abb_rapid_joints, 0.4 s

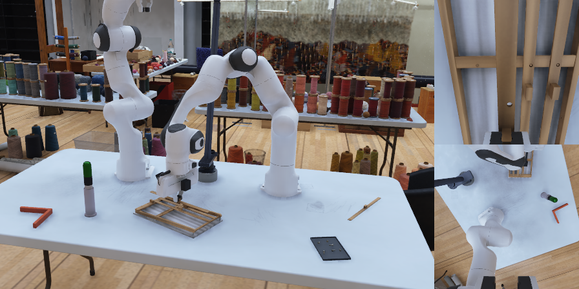R joints 59 -23 -8 65 -5 138 -197, 237 -203 788, 0 0 -100, 91 -42 0, 20. L joints 90 30 -44 128 37 36 83, 448 -8 95, 0 1 -100, -90 43 1, 7. Camera 1976 465 808, -93 -20 -30, -21 98 2
T_ROB_R: MoveAbsJ [58.6,-23.3,-7.9,65.3,-4.6,138.2,-197.3], vmax, fine, tool0;
T_ROB_R: g_MoveTo 19.6;
T_ROB_L: MoveAbsJ [90.0,30.3,-44.4,127.8,36.7,36.0,82.8], vmax, fine, tool0;
T_ROB_L: g_MoveTo 6.6;

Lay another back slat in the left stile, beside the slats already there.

T_ROB_R: MoveAbsJ [58.5,-23.3,-7.9,65.4,-4.5,138.2,-197.1], vmax, fine, tool0;
T_ROB_L: MoveAbsJ [87.2,34.9,-39.5,125.0,41.1,33.7,82.4], vmax, fine, tool0;
T_ROB_L: g_MoveTo 0.0;
